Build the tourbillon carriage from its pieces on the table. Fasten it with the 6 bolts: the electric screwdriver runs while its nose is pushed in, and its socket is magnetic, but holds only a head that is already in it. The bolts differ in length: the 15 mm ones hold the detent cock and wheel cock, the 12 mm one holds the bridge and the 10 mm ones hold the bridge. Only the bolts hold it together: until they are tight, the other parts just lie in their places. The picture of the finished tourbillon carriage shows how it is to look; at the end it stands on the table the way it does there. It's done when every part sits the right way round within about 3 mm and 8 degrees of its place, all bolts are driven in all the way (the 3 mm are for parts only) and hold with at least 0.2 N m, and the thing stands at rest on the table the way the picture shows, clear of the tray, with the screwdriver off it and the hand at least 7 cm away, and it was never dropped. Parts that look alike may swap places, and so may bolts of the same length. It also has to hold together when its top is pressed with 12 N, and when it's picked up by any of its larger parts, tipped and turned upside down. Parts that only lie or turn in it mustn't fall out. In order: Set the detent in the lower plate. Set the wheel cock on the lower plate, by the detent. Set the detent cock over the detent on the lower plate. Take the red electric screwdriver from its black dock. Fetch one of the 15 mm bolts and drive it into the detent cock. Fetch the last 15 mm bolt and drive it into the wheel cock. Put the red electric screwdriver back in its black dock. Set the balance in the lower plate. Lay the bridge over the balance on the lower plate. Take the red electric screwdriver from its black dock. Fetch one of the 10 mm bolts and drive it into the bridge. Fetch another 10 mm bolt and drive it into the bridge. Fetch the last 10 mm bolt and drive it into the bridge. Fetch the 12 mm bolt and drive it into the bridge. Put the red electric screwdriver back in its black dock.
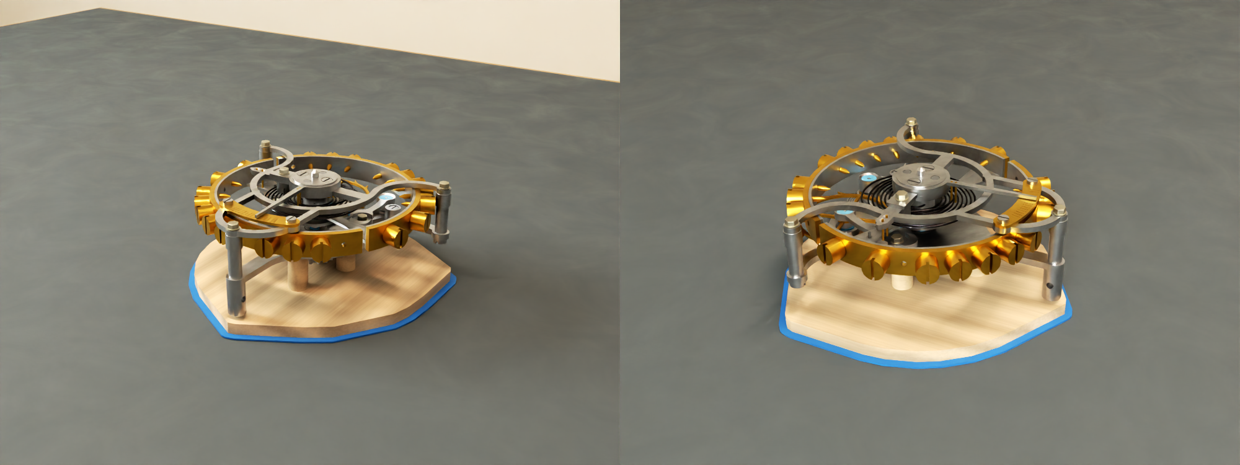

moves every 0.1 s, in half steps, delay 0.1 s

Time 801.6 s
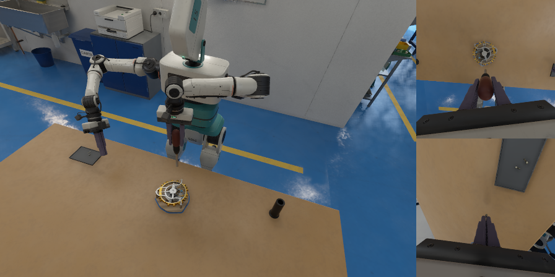C544 R387718438522583449520548586002e359649545 L478667416500600500400500509035e551600429

R555496487481452519500 L479490508
R555496487480452521500 L480492509
R556498490480454521500 L480494509
R558496486480454521500 L480494509
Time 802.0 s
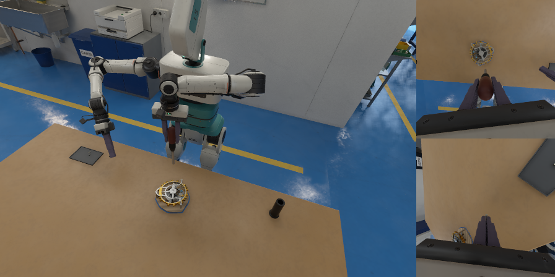C544 R399717435528580446480560578002e358650542 L473666418500600500400500509035e547599429

R557496488479456522500 L481494507
R557494488477456521500 L482494506
R556494490477456521500 L484496507
R557496488476456523500 L484496507
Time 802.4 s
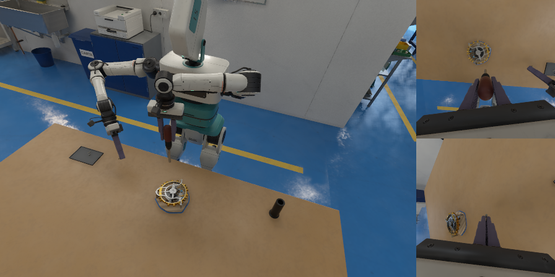C544 R412716432534576444446564554002e358654537 L469665420500600500400500509035e543599430

R555496487474456524500 L484496507502498501500
R554496489475456522500e501510472 L484496507
R555496487475458522500 L487496506e488494509
R555496487474460524500 L487496506
